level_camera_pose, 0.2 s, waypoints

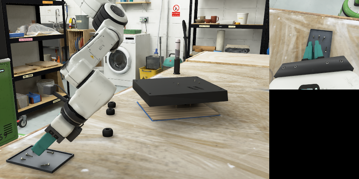R -248 334 666, -71 71 4, 5 0 100, 10. Base. Camera 375, 0 26 97, 100 0 0
R438583417429571504505500600010 B500500500

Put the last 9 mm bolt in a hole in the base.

R432584417429571504505500600010
